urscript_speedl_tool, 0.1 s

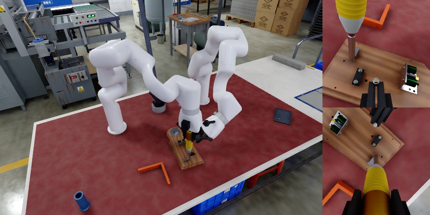R 96 657 648, 1 100 0, 85 -1 -53, 34. L 160 775 733, -77 52 -37, -53 -19 83, 2. Camera 858, -3 60 80, 100 6 0

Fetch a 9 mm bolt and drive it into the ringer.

speedl(in_tool([0.000, 0.000, 0.000, 0.00, 0.00, 0.00]), a=5) # right
rq_move(196) # right
speedl(in_tool([0.033, 0.022, 0.079, -0.03, 0.11, 0.58]), a=5) # left
rq_move(255) # left
